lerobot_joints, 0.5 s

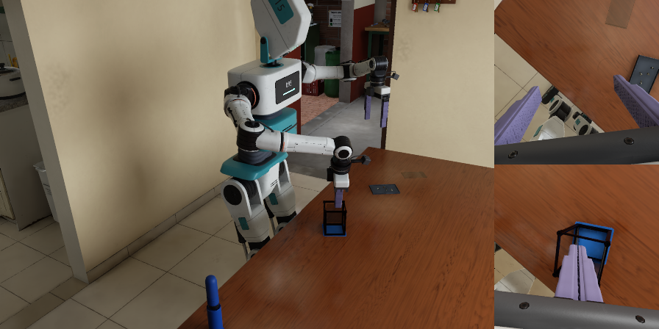R joints 81 50 -93 85 -79 79 4, 480 -249 872, -13 24 -96, 45 -85 -28, 0. L joints 70 63 -55 112 87 -109 -81, 411 321 1000, 0 0 -100, 80 -59 0, 110. Torso joints 381. Base. Camera 1041 -1621 1700, -52 75 -41, 83 55 -5
{"right_j1.pos": 81.4, "right_j2.pos": 50.2, "right_j3.pos": -92.6, "right_j4.pos": 85.1, "right_j5.pos": -78.7, "right_j6.pos": 78.7, "right_j7.pos": 4.3, "right_grip.pos": 0, "left_j1.pos": 69.5, "left_j2.pos": 62.9, "left_j3.pos": -54.6, "left_j4.pos": 112.1, "left_j5.pos": 87.5, "left_j6.pos": -109.2, "left_j7.pos": -80.6, "left_grip.pos": 86, "t1.pos": 380.7, "forward.pos": 0.0, "left.pos": 0.0, "turn_left.pos": 0.0}

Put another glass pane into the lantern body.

{"right_j1.pos": 80.4, "right_j2.pos": 50.0, "right_j3.pos": -92.9, "right_j4.pos": 85.7, "right_j5.pos": -79.5, "right_j6.pos": 77.4, "right_j7.pos": 5.0, "right_grip.pos": 0, "left_j1.pos": 69.5, "left_j2.pos": 62.9, "left_j3.pos": -54.6, "left_j4.pos": 112.1, "left_j5.pos": 87.5, "left_j6.pos": -109.2, "left_j7.pos": -80.6, "left_grip.pos": 86, "t1.pos": 380.7, "forward.pos": 0.0, "left.pos": 0.1, "turn_left.pos": 0.0}
